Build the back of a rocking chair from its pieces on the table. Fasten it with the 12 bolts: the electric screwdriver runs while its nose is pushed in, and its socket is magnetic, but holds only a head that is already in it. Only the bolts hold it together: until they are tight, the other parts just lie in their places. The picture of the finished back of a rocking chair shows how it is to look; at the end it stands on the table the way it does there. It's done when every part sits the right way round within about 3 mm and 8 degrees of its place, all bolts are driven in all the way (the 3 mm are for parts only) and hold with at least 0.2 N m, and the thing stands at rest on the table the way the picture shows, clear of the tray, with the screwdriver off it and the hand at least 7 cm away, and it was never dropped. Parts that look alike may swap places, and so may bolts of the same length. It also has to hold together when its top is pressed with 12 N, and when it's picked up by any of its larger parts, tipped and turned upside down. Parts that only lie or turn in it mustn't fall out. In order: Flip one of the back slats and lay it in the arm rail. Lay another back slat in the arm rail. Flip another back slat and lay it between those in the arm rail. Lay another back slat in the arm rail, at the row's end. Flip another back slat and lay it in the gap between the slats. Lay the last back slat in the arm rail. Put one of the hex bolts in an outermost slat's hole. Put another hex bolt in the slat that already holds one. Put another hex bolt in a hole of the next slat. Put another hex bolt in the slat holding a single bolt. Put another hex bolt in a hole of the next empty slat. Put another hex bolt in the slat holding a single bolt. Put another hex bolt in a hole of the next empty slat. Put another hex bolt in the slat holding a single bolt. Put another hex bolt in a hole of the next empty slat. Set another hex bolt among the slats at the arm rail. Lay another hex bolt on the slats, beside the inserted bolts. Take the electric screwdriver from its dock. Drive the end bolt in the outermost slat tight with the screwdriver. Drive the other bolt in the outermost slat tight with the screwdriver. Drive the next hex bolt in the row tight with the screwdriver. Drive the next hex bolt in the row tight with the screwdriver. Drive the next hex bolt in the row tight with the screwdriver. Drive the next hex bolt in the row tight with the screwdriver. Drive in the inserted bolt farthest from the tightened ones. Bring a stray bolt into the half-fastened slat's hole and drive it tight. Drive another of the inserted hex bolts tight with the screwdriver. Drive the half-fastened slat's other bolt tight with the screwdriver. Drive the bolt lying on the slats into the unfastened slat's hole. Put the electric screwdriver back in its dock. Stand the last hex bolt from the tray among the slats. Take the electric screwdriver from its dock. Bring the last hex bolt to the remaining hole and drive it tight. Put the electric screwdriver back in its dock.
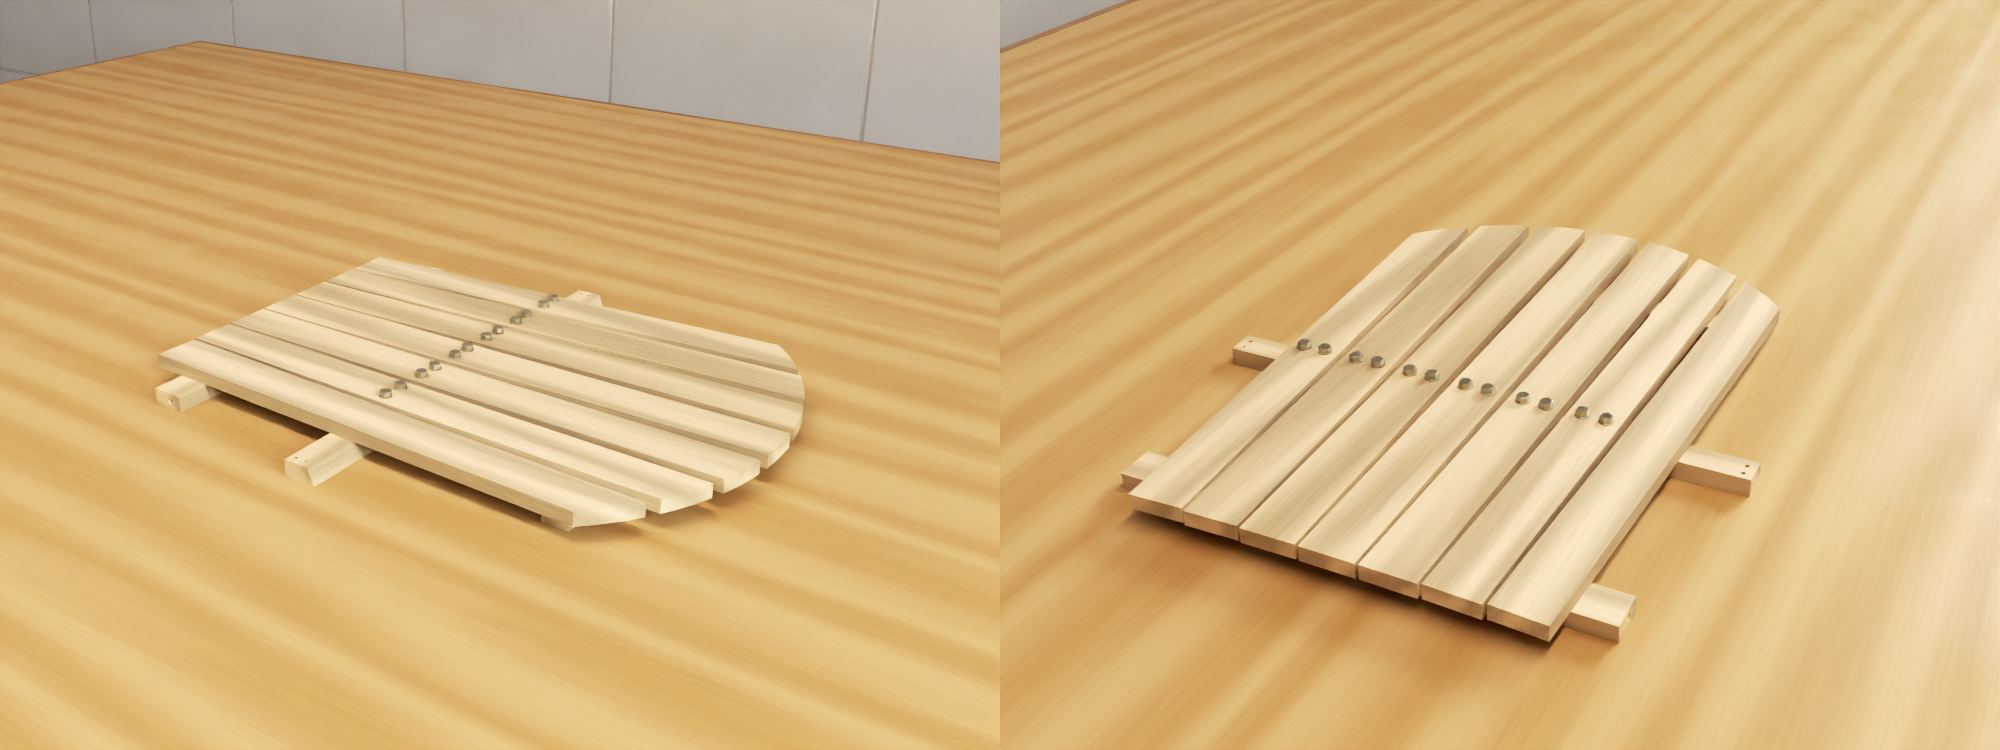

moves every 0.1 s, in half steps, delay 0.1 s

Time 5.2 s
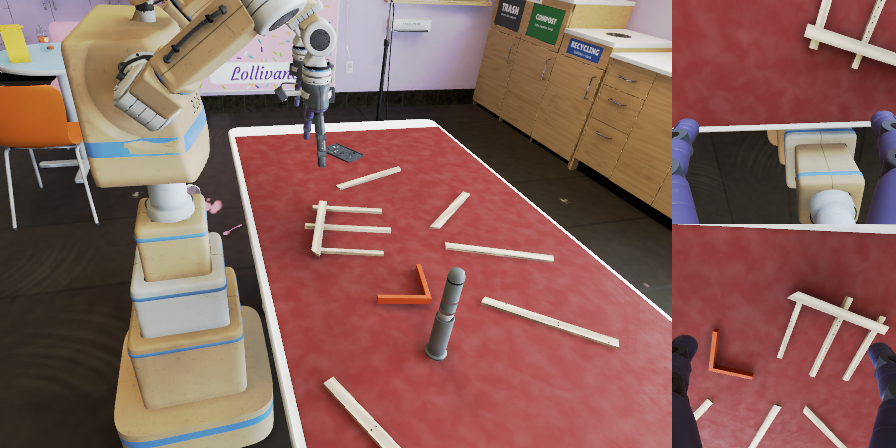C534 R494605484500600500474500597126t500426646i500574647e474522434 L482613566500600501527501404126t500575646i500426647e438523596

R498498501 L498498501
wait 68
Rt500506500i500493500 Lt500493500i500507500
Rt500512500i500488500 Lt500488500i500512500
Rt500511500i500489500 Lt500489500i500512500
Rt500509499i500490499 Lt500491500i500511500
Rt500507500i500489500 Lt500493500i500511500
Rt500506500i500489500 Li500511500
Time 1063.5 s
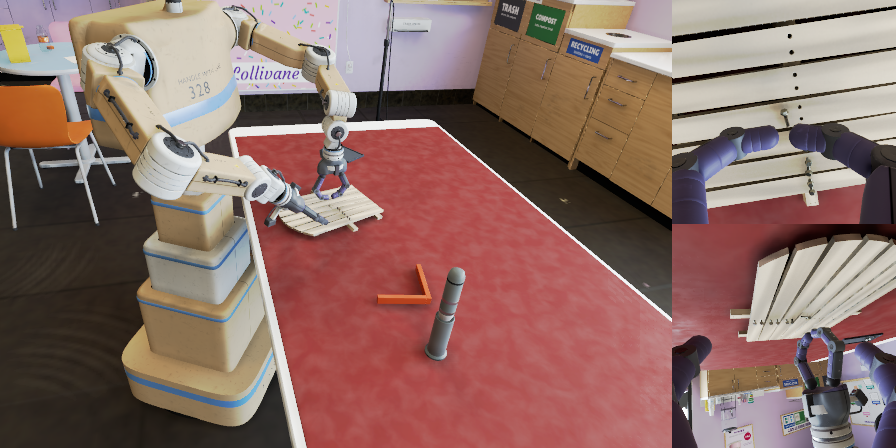C534 R491663511542565564428481566110t500436646i500563647e430591426 L507678550499600501588500547006t500512630i500489630e491587596

L499496504500476500500
L498496501
hold
hold
hold
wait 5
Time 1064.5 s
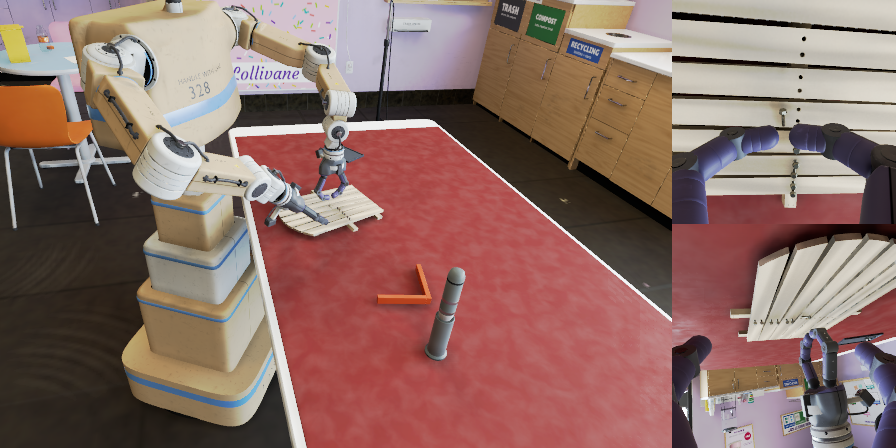C534 R491662511542565564428481566110t500436646i500563647e430591426 L507678551499600501581500559006t500512630i500489630e492587596

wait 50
L497500503
L497512503
L497524503
L497524503
L498520501
L498516501
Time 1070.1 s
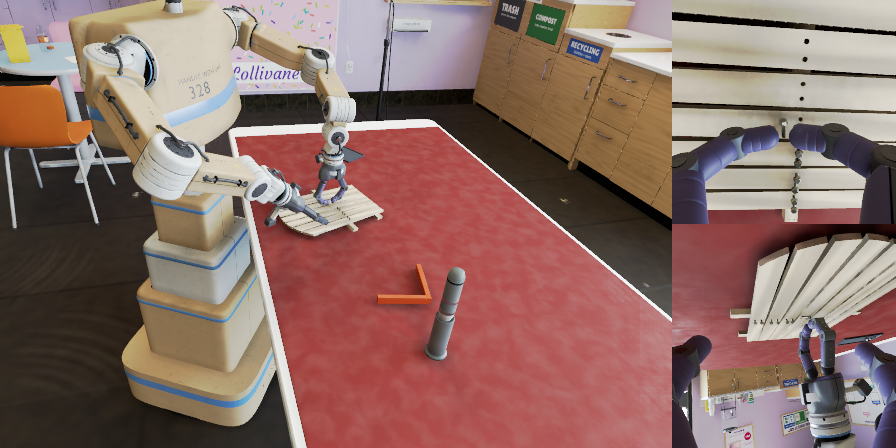C534 R491662511542565564428481566110t500436646i500563647e430591426 L507683551499600501581500559006t500512630i500489630e491589595

L498512501
hold
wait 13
L497498503
hold
hold
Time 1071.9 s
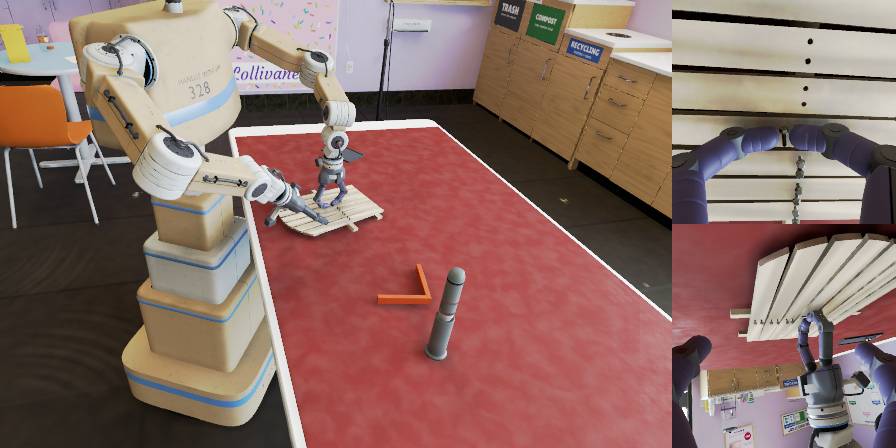C534 R491662511542565564428481566110t500436646i500563647e430591426 L507685551499600501581500559006t500512630i500489630e490591594

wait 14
Lt500494500i500505500
hold
Li500505500
Lt500500499i500502499
Lt500499499i500503498
Lt500498499i500503498
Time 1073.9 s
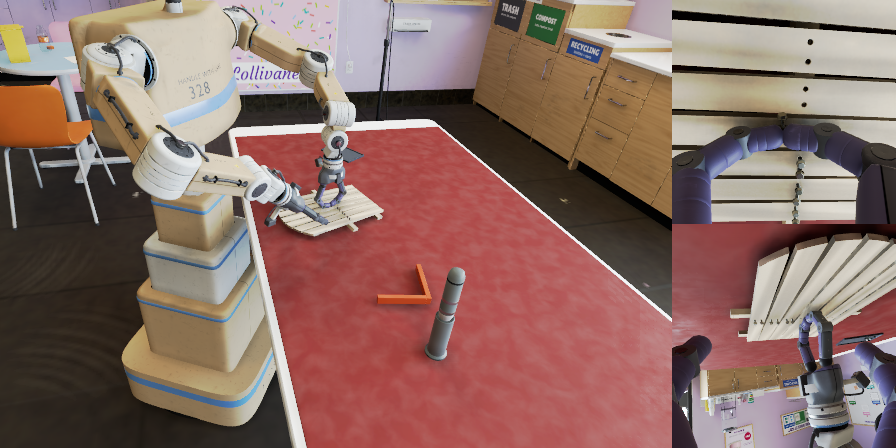C534 R491662511542565564428481566110t500436646i500563647e430591426 L507685551499600501581500559000t500507630i500492631e490591595

Lt500498499
hold
hold
hold
hold
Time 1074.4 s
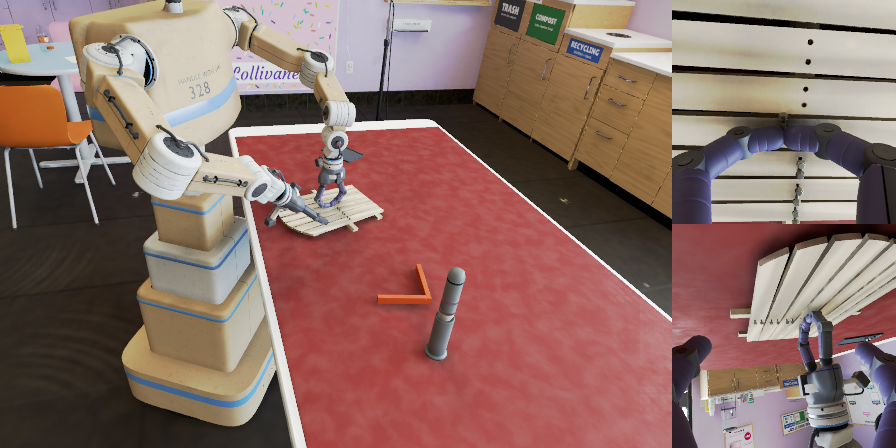C534 R491662511542565564428481566110t500436646i500563647e430591426 L507685551499600501581500559000t500507630i500493630e490591594

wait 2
Li500502499
Lt500499500i500501500
Lt500501500i500499500
Lt500503500i500497500
Lt500504500i500496500
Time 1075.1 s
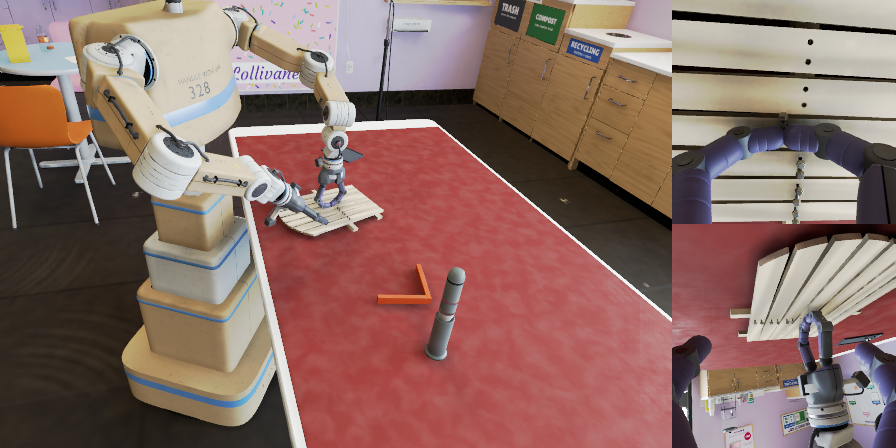C534 R491662511542565564428481566110t500436646i500563647e430591426 L507685551499600501581500559000t500507630i500493630e490591594

Lt500504500
hold
hold
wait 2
L498494501
L499470504
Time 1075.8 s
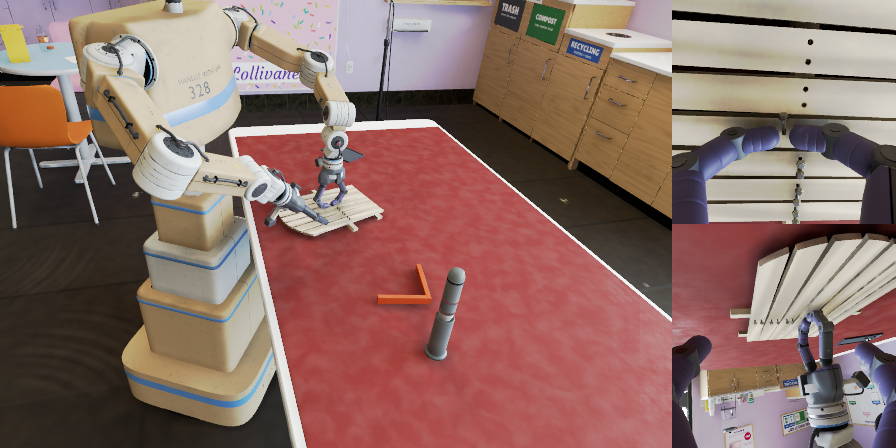C534 R491662511542565564428481566110t500436646i500563647e430591426 L507685551499600501581500559006t500512630i500489630e490591594

L499446506
L499454506
hold
hold
hold
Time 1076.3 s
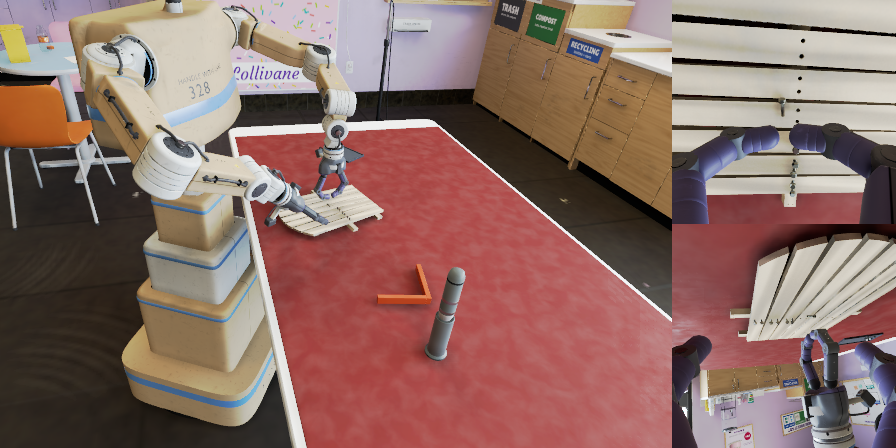C534 R491662511542565564428481566110t500436646i500563647e430591426 L507678551500600500581500559006t500512630i500489630e492587597

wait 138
L497500503
L494512509
L490524514
L491526512
L494522509
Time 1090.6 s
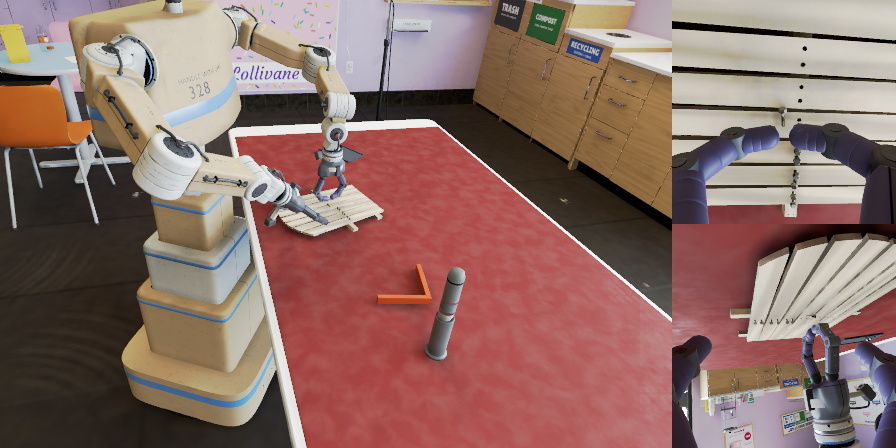C534 R491662511542565564428481566110t500436646i500563647e430591426 L506681552499600501581500559006t500512630i500489630e491588598

L495518505
L498512501
hold
hold
hold
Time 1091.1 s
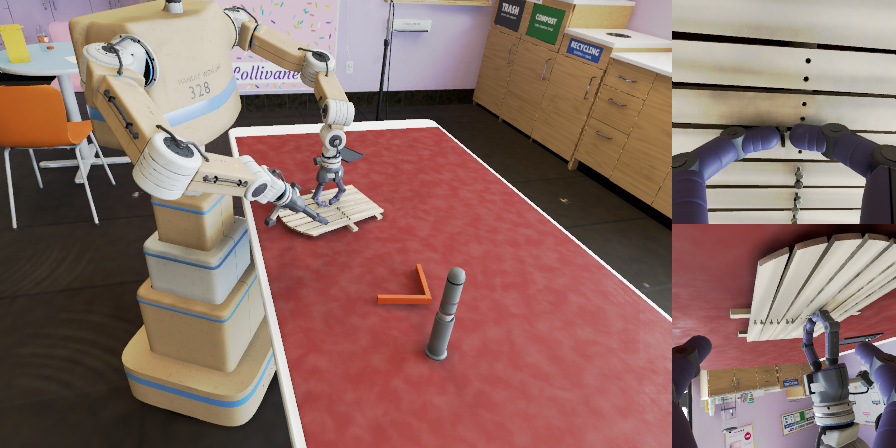C534 R491662511542565564428481566110t500436646i500563647e430591426 L506685553499600501581500559006t500512630i500489630e491591598

hold
hold
hold
hold
hold
hold
hold
hold
hold
hold
hold
L497498503
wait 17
L496498501
hold
hold
hold
hold
hold
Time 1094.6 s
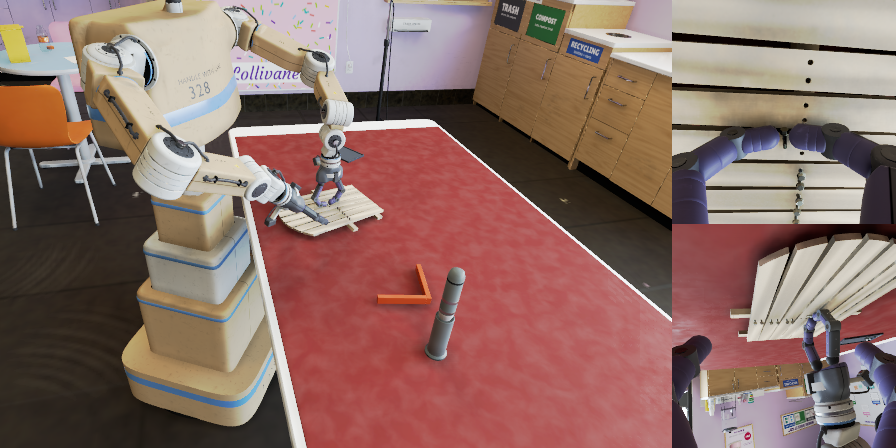C534 R491662511542565564428481566110t500436646i500563647e430591426 L505686553499600501581500559006t500512630i500489630e491591598

hold
hold
hold
hold
hold
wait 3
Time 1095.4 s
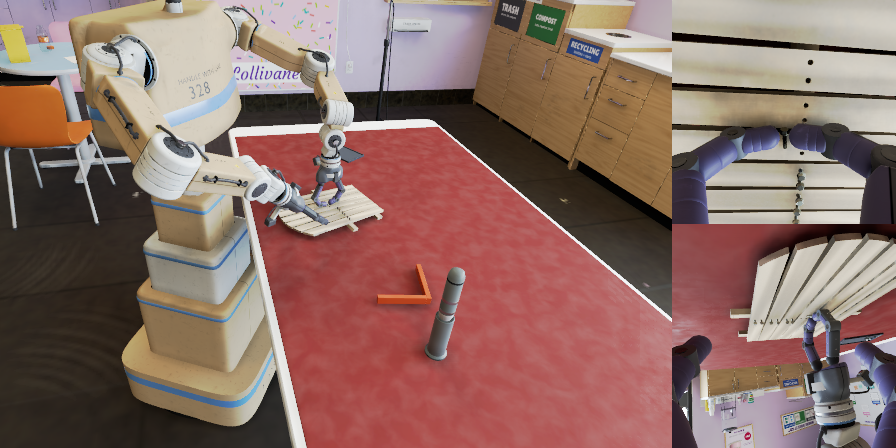C534 R491662511542565564428481566110t500436646i500563647e430591426 L505686553499600501581500559006t500512630i500489630e491591598

hold
hold
hold
hold
hold
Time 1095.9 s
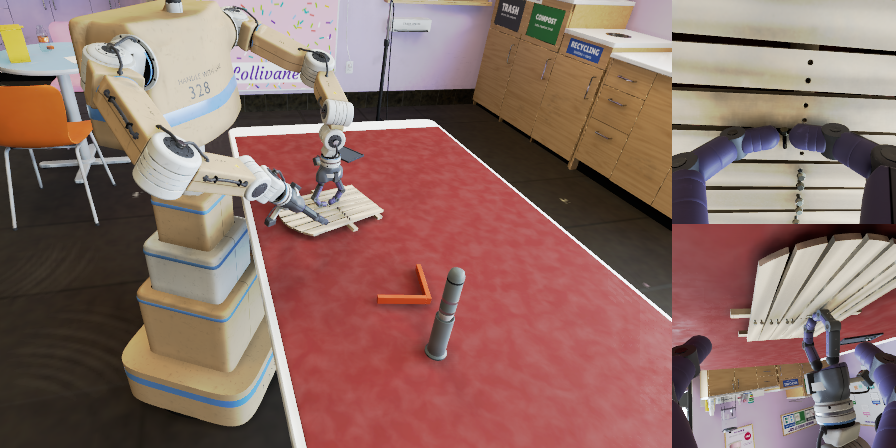C534 R491662511542565564428481566110t500436646i500563647e430591426 L505686553499600501581500559006t500512630i500489630e491591598

hold
hold
hold
hold
hold
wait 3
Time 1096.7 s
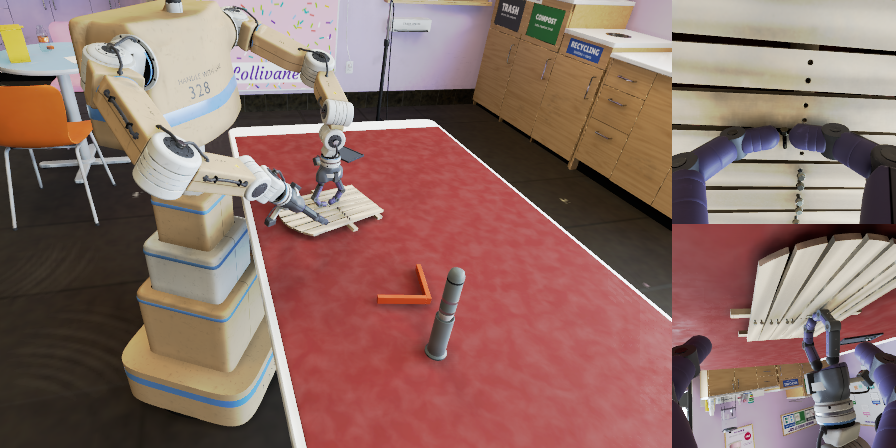C534 R491662511542565564428481566110t500436646i500563647e430591426 L505686553499600501581500559006t500512630i500489630e491591598

hold
hold
hold
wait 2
Lt500494500i500505500
hold
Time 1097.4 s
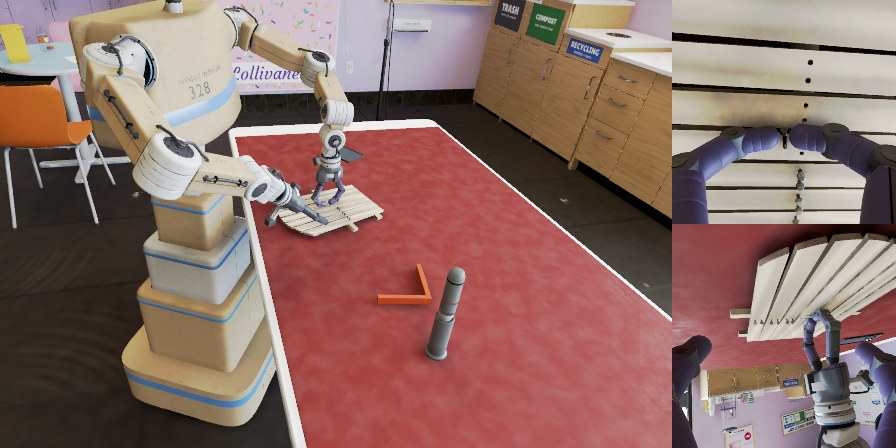C534 R491662511542565564428481566110t500436646i500563647e430591426 L505686553499600501581500559006t500512630i500489630e491591598

hold
Lt500500499i500502498
hold
Lt500498498i500504498
Li500503499
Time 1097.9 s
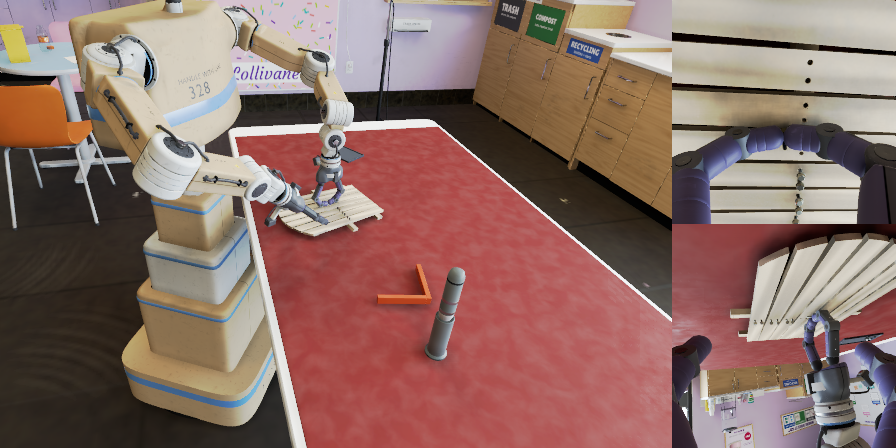C534 R491663511542565564428481566110t500436646i500563647e430591426 L505686553499600501581500559000t500508630i500492630e491591598

hold
hold
L500498502
hold
hold
L498488501t500497498i500505497
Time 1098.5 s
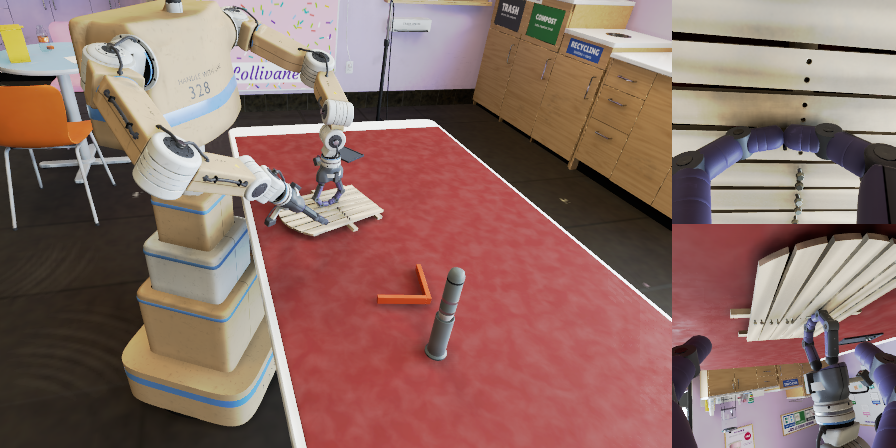C534 R491662511542565564428481566110t500436646i500563647e430591426 L505686553499600501581500559000t500507630i500493630e491591598

L498470501t500497499
L497466503i500504498
L497480503t500498499
hold
Li500505498
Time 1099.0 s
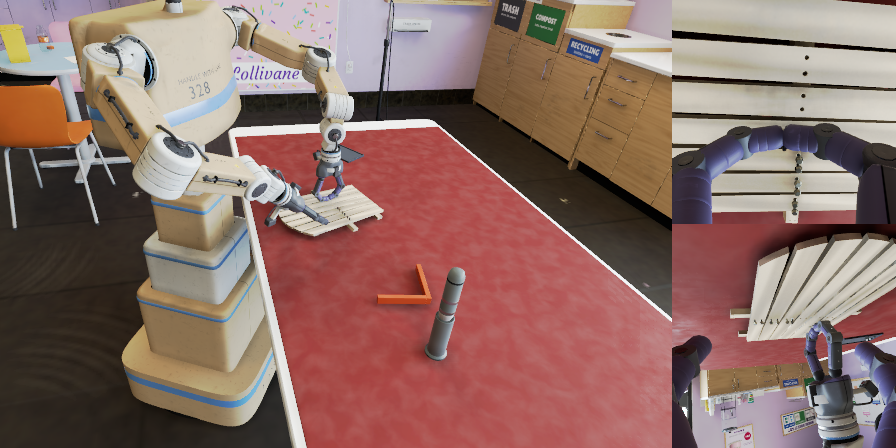C534 R491662511542565564428481566110t500436646i500563647e430591426 L505681553500600500581500559000t500506629i500493630e492589599

hold
hold
L498496501
Lt500497498
hold
hold
hold
hold
Li500504497
hold
hold
Lt500497499
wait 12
L499492504
L499486504
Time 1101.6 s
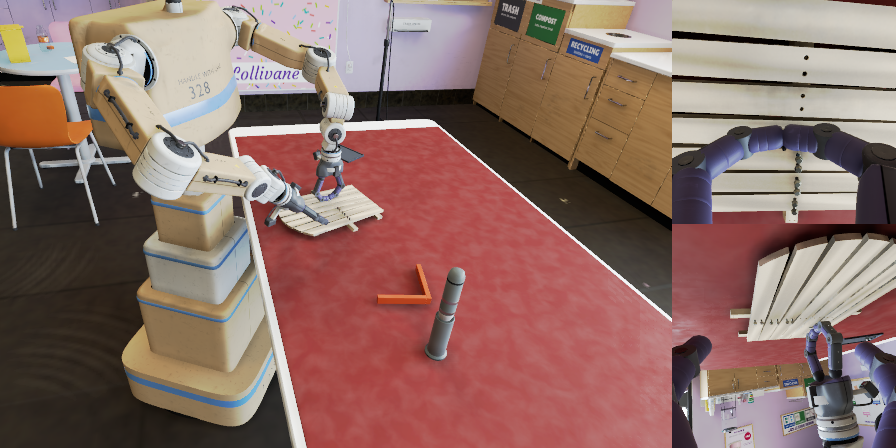C534 R491662511542565564428481566110t500436646i500563647e430591426 L505681553499600501581500559000t500506630i500493630e492589599

L499478510e508482510
L500474523e512472519
L507476539
L511484554
L511492569
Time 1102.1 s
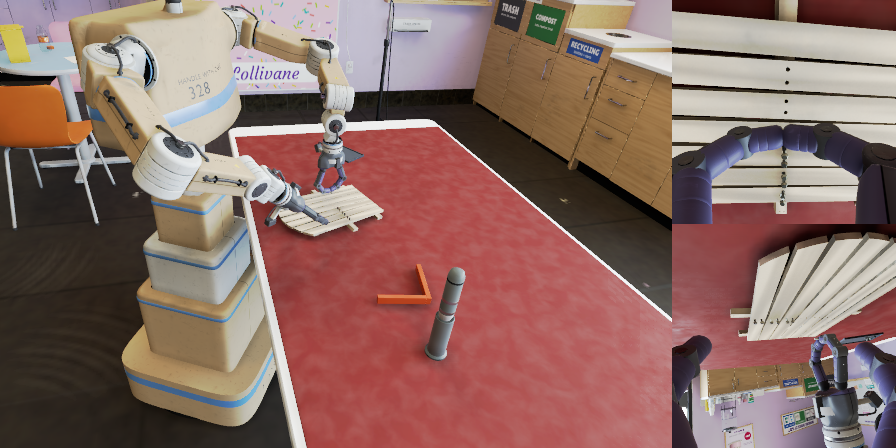C534 R491662511542565564428481566110t500436646i500563647e430591426 L507676559500600500581500559000t500506630i500493630e494584604

L514498576
L513500578
L509502579
L509502579e496490563
L511502577
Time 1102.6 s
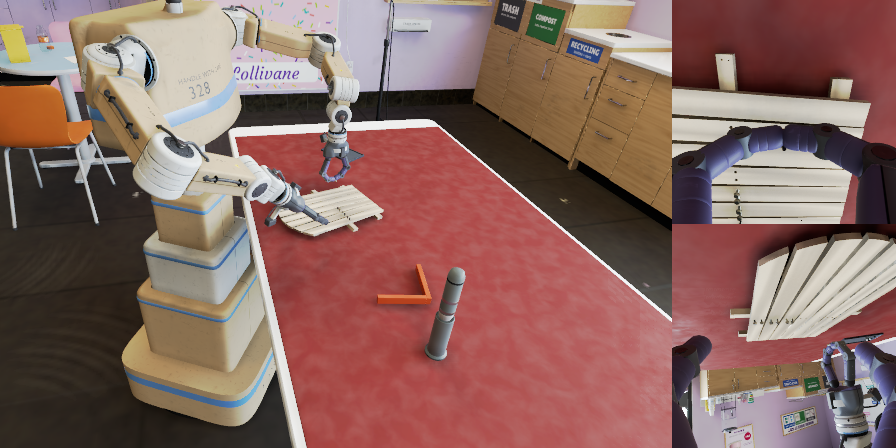C534 R491662511542565564428481566110t500436646i500563647e430591426 L510676579500600500581500559000t500506630i500493630e495583622

L514500574
L512500575
L512500575
L514498576
L514500576
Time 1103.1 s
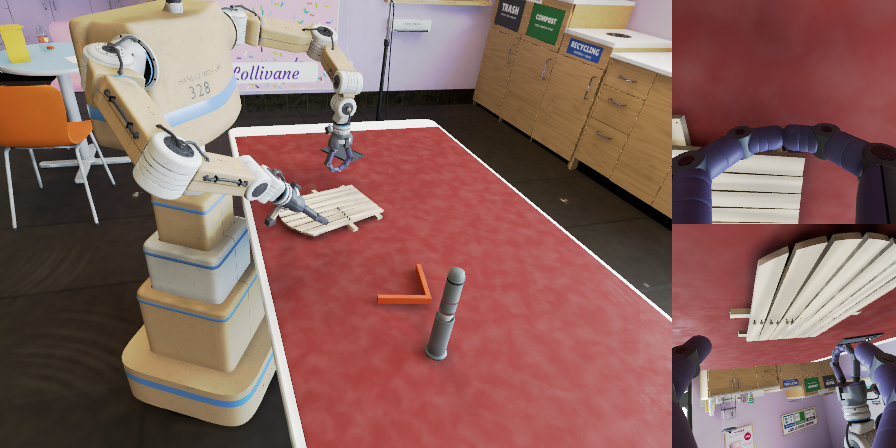C534 R491662511542565564428481566110t500436646i500563647e430591426 L514677597499600500581500559000t500506630i500493630e492581638

L514500576
L514502576
L511502577500500498500
L511502579
L512502575
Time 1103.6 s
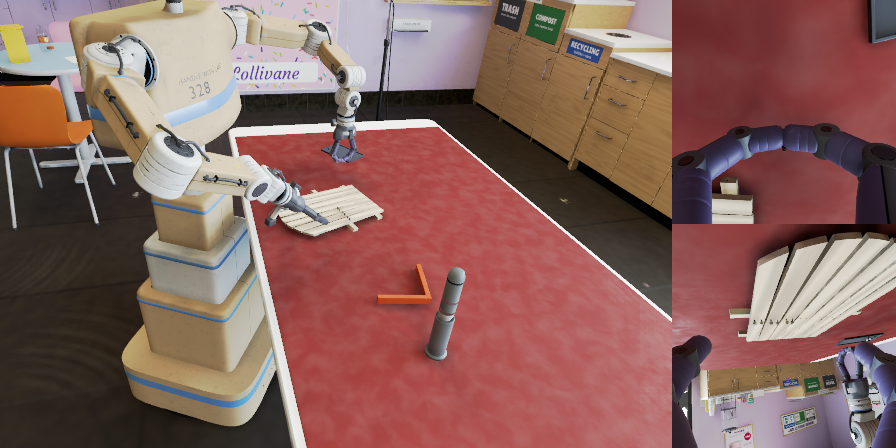C534 R491662511542565564428481566110t500436646i500563647e430591426 L518678617500600500581500559000t500506630i500493630e487580651

L514500576
L510498573
L510498573
L511500571
L509504562
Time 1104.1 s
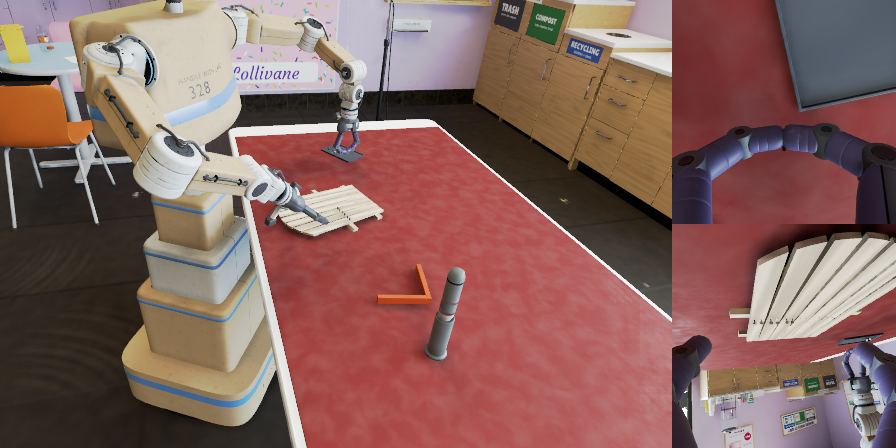C534 R491662511542565564428481566110t500436646i500563647e430591426 L522679639500600500581500559000t500506630i500493630e482579659

L508510550
L505516530
L502522515
L499524504
L498522501
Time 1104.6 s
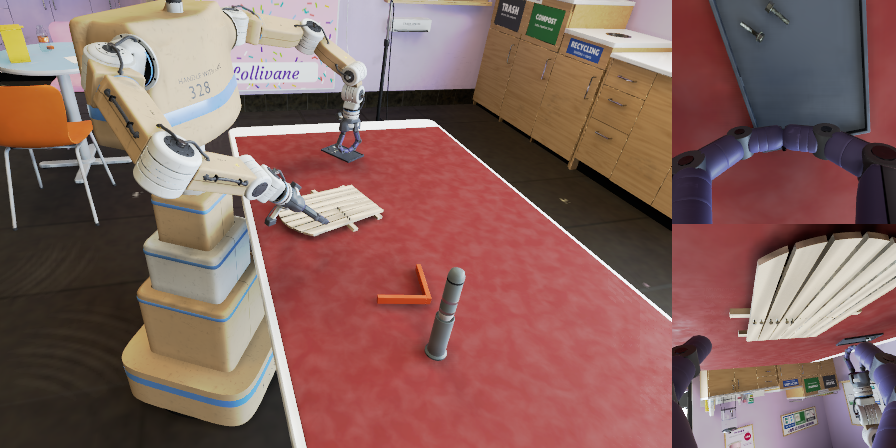C534 R491662511542565564428481566110t500436646i500563647e430591426 L524684648499600500581500559000t500506630i500493630e481581660

L496518499
L497510497
L498504500
L498500500
hold
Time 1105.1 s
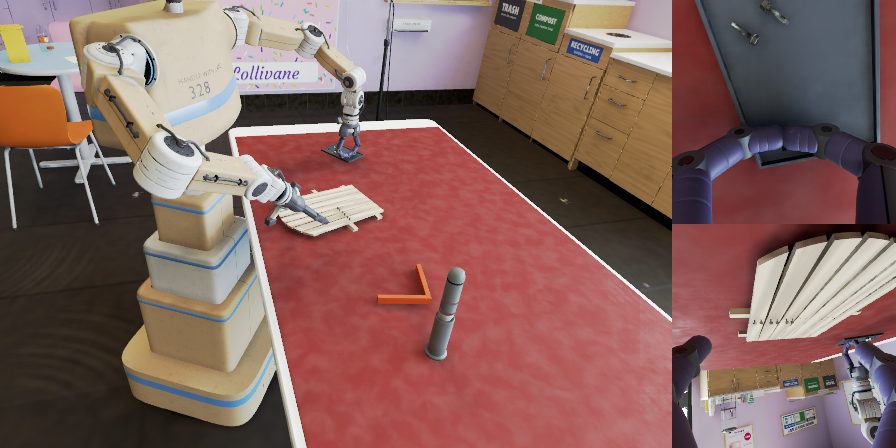C534 R491662511542565564428481566110t500436646i500563647e430591426 L524688649500600500581500559000t500506630i500493630e481584659

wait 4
Lt500498499i500504498
Lt500499500i500501500
Lt500501500i500499500
Lt500504500i500496500
Lt500506500i500494499
Lt500506500i500494500
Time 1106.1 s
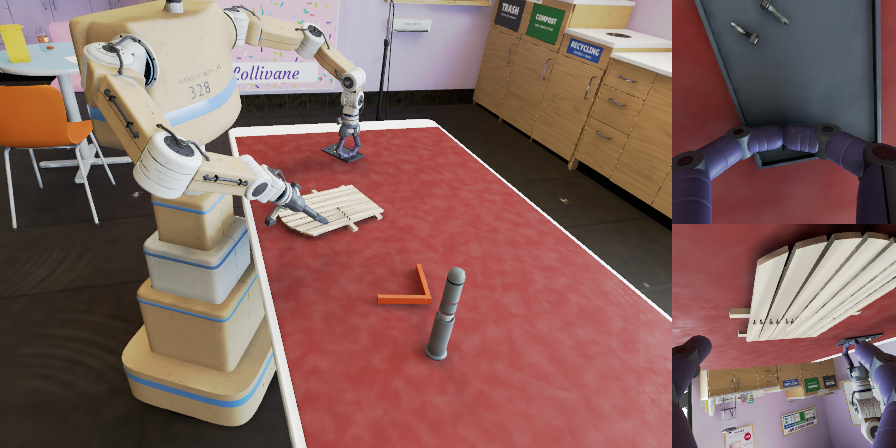C534 R491662511542565564428481566110t500436646i500563647e430591426 L524688649500600500581500559000t500507630i500493631e481584659

Li500497500
hold
hold
hold
L499488498
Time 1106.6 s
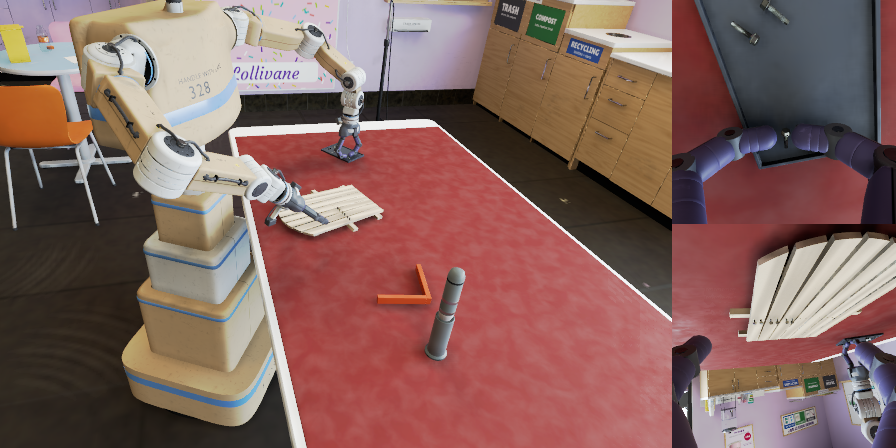C534 R491662511542565564428481566110t500436646i500563647e430591426 L524688649500600500581500559010t500513630i500487630e481584659

L497464497
L496444499
L496458499
hold
hold
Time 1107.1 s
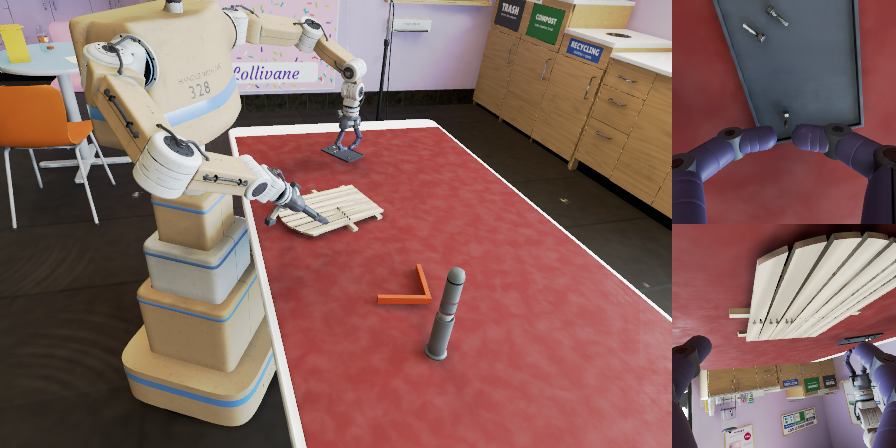C534 R491662511542565564428481566110t500436646i500563647e430591426 L524680649500600501581500559010t500513630i500487630e480580662

hold
hold
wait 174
L496498499t500499500
L498510500i500501500
L500524498i500501500
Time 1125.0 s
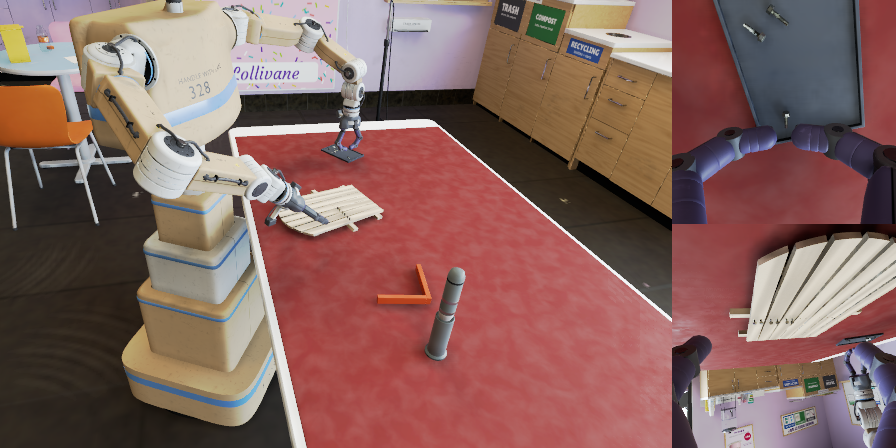C534 R491662511542565564428481566110t500436646i500563647e430591426 L524681649500600500581500559009t500513630i500487630e480580661

L500526498t500497499i500503499
L500522500t500496498i500506497
L500516500t500500501i500500501
L498512500t500502501
L498504500t500502501i500497502
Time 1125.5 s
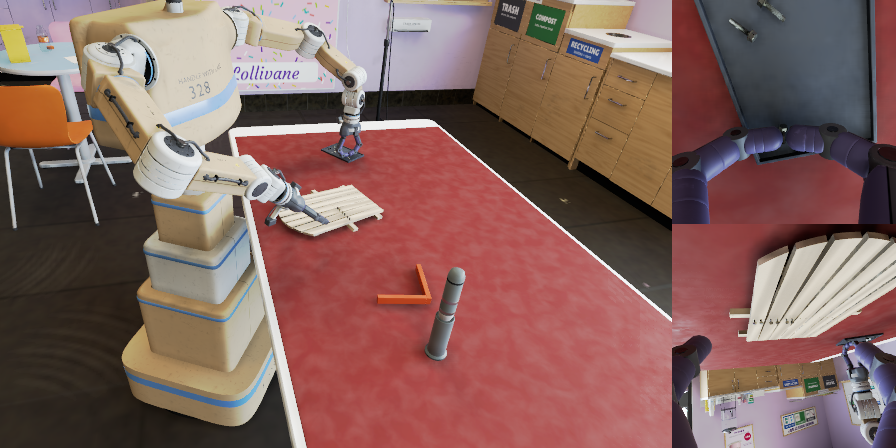C534 R491662511542565564428481566110t500436646i500563647e430591426 L524688649500600500581500559003t500510629i500491629e481584658

hold
hold
hold
hold
hold
hold
hold
hold
hold
hold
hold
hold
hold
L497498497
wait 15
Lt500495500i500505500
hold
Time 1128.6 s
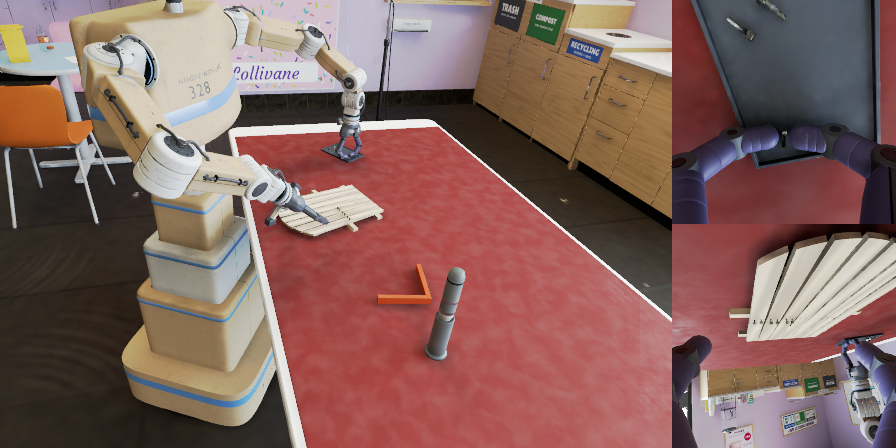C534 R491662511542565564428481566110t500436646i500563647e430591426 L524688648500600500581500559007t500512630i500488631e482585658

Lt500495500i500505500
Lt500500499i500502499
Lt500499498i500503497
hold
Lt500498499i500504498
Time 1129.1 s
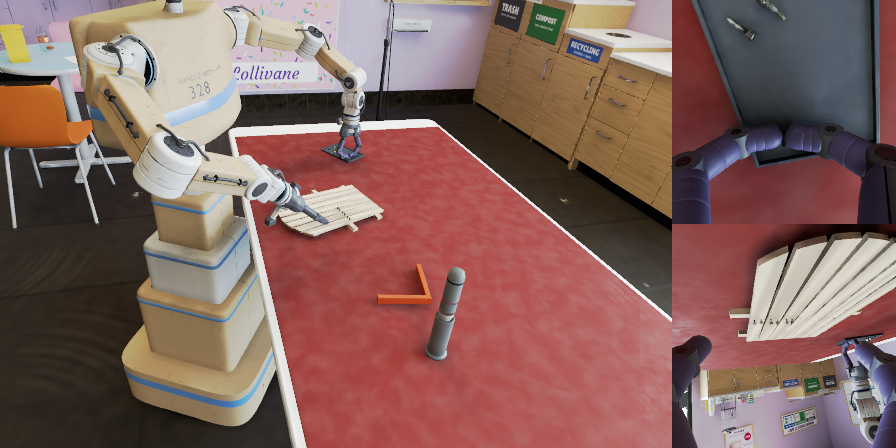C534 R491662511542565564428481566110t500436646i500563647e430591426 L524688648500600500581500559001t500509630i500491631e482585658

hold
hold
hold
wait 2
L498494500t500496498i500505497
L499488498t500495498i500507497
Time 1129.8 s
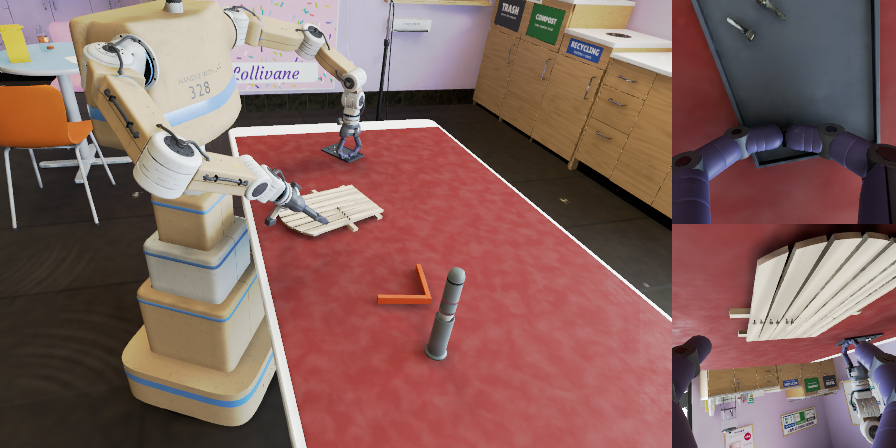C534 R491662511542565564428481566110t500436646i500563647e430591426 L524688648500600500581500559001t500509630i500491631e482585658

L496482499i500507496
L492478506
L491480510t500496497
hold
L496494501
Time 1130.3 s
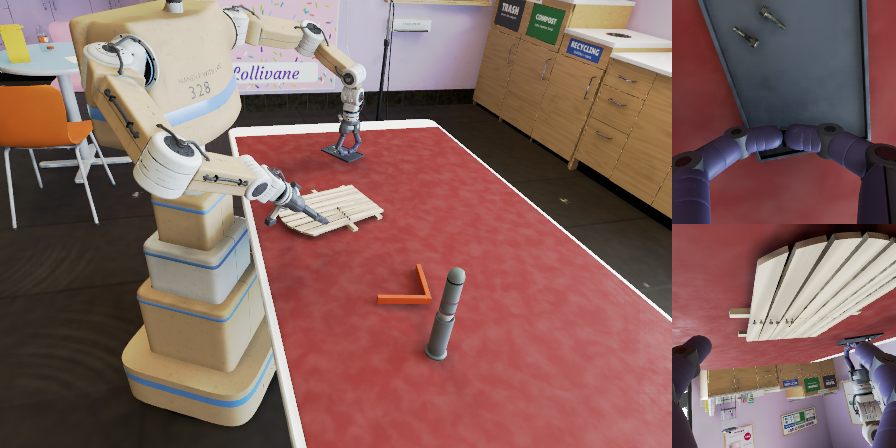C534 R491662511542565564428481566110t500436646i500563647e430591426 L524685650500600501581500559001t500509630i500491631e480582660

hold
hold
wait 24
L497496495498496500500
L497496489496492499500
L494494482495486497500
